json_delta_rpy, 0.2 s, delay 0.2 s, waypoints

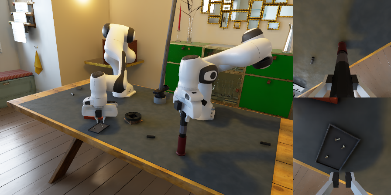R 609 -53 64, 0 0 -100, -57 82 0, 12. L 543 437 204, 1 0 -100, 61 79 1, 32. Camera 1394 772 633, -79 -51 -35, -55 83 3

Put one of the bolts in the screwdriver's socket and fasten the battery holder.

{"right": {"position": {"x": -18.4, "y": -15.6, "z": -3.5}, "rotation": {"roll": -0.4, "pitch": 0.2, "yaw": -35.4}, "grip": 0.11}, "left": {"position": {"x": 0.2, "y": -0.2, "z": 0.2}, "rotation": {"roll": -0.3, "pitch": 0.6, "yaw": 0.0}, "grip": 0.01}}
